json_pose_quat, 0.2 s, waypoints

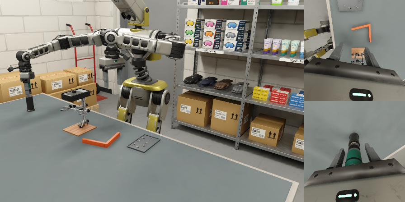R 450 -521 124, 0 0 -100, -72 -70 0, 62. L 480 131 275, 0 0 -100, 95 -30 0, 62. Base. Camera 1419 835 595, -83 -44 -33, -48 88 2
{"right": {"position": [0.450, -0.521, 0.124], "rotation": [0.000, -0.921, 0.389, -0.001], "gripper": 0.062}, "left": {"position": [0.480, 0.131, 0.275], "rotation": [0.000, 0.805, 0.593, -0.001], "gripper": 0.062}, "base": [0.000, 0.000, 0.000]}

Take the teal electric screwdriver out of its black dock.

{"right": {"rotation": [-0.002, -0.921, 0.391, -0.002], "gripper": 0.009}, "left": {"position": [0.480, 0.132, 0.275], "rotation": [0.000, 0.805, 0.594, 0.000]}}
